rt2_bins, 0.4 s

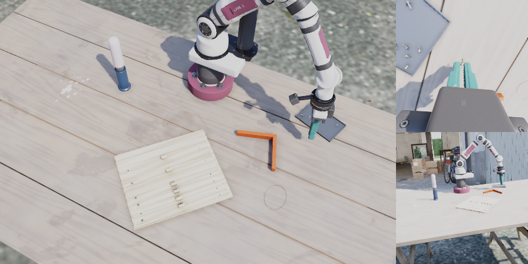R 89 406 60, 9 8 -99, 96 26 11, 6. Camera 862 392 1091, -49 -25 -83, -46 89 0

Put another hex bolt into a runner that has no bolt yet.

0 187 95 131 106 105 121 255
